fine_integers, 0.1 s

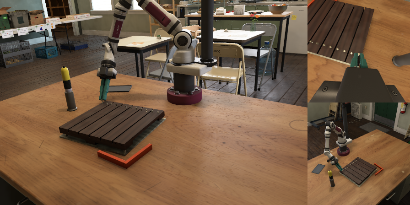R 309 -241 68, 57 24 -78, 35 -94 -4, 6. Camera 1049 673 506, -71 -59 -38, -62 78 -7
30917,-24063,6815,-27892,-4775,-9646,613

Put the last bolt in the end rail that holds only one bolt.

30887,-23989,6655,-27891,-4779,-9643,9
